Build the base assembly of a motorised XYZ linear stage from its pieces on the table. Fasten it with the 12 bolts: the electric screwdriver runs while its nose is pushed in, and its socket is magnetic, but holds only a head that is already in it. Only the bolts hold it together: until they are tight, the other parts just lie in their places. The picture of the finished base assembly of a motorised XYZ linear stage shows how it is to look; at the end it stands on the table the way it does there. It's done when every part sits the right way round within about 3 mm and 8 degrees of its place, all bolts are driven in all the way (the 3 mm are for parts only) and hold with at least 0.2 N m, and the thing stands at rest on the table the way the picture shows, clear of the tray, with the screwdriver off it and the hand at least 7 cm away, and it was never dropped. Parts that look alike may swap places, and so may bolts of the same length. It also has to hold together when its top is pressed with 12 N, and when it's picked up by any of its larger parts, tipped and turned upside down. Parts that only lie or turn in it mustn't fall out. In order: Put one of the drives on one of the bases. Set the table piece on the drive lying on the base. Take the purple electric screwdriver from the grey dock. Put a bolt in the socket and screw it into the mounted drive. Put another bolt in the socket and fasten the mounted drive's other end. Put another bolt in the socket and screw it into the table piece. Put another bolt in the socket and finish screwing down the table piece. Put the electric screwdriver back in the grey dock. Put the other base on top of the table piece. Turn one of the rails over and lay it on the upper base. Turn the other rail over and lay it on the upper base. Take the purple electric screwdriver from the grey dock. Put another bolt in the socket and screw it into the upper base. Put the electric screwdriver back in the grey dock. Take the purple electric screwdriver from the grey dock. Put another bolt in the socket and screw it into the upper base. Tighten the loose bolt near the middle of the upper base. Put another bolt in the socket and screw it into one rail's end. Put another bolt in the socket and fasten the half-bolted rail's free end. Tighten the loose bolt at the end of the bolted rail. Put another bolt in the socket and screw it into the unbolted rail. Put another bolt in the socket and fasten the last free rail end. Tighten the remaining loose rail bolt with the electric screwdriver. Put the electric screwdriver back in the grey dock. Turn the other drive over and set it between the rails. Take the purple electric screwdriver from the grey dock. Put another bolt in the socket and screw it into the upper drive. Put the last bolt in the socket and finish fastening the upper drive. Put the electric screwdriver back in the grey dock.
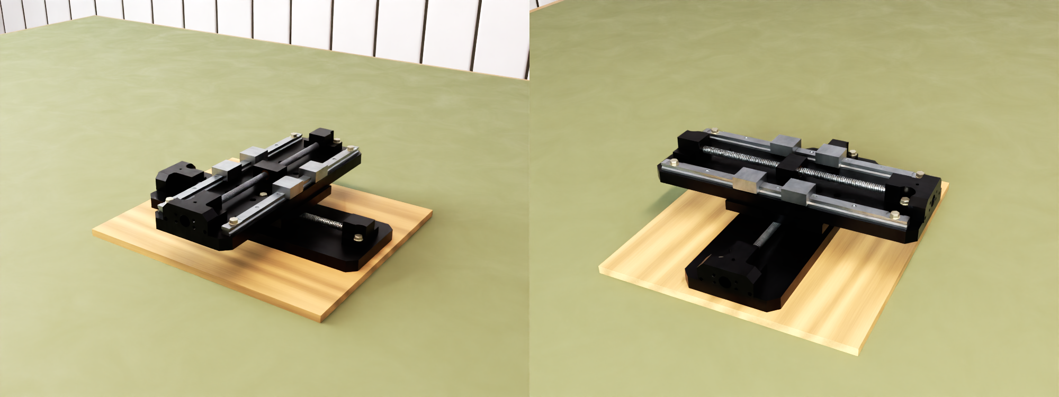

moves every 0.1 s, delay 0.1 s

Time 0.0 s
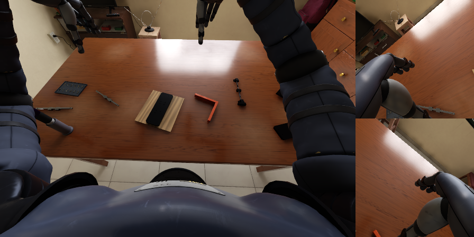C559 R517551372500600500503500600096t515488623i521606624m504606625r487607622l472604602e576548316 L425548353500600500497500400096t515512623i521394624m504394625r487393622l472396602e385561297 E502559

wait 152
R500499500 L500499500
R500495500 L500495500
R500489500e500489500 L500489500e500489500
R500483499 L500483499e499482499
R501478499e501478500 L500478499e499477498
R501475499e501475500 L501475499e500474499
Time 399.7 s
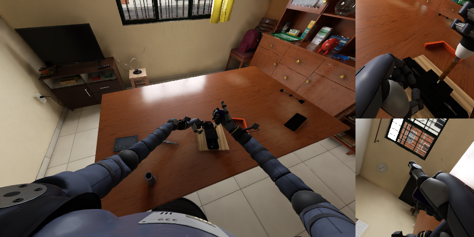C550 R543616357404473506509491599000t564597578i521540582m505537578r489534572l472541572e601612256 L540661360575557467459500409003t517466606i518440608m506457574r490459566l479461560e446618292 E509550

hold
hold
hold
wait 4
R499500500
R498503501
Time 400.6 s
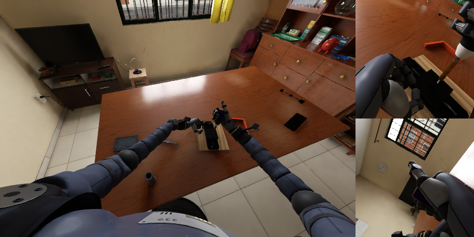C550 R543616357404473506509491599000t564597578i521540582m505537578r489534572l472541572e601612256 L540661360575557467459500409003t517466606i518440608m506457574r490459566l479461560e446618292 E509550

R498505501
R500504500
hold
R501501499
R500501500
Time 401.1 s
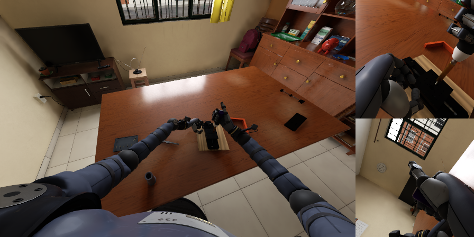C550 R542618357404473506509491599000t564597578i521540582m505537578r489534572l472541572e600613257 L540661360575557467459500409003t517466606i518440608m506457574r490459566l479461560e446618292 E509550

R500501500
R499501500
hold
hold
R500500499
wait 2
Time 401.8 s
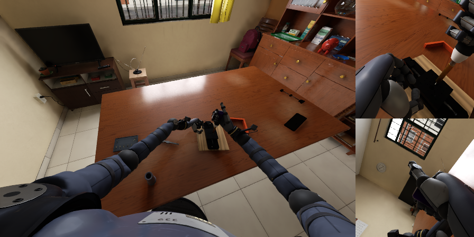C550 R542619357404473506509491599000t564597578i521540582m505537578r489534572l472541572e600613257 L540661360575557467459500409003t517466606i518440608m506457574r490459566l479461560e446618292 E509550

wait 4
R499501500
hold
R499501500
hold
hold
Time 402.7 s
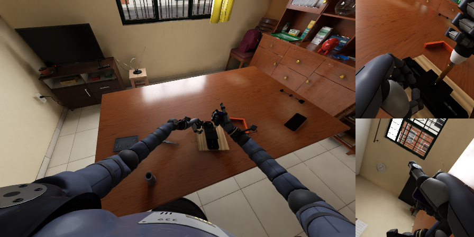C550 R542620357404473506509491599000t564597578i521540582m505537577r489534572l472541572e600613257 L540661360575557467459500409003t517466606i518440608m506457574r490459566l479461560e446618292 E509550

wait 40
R499501499
R499502499
hold
R500501499
hold
R500502500
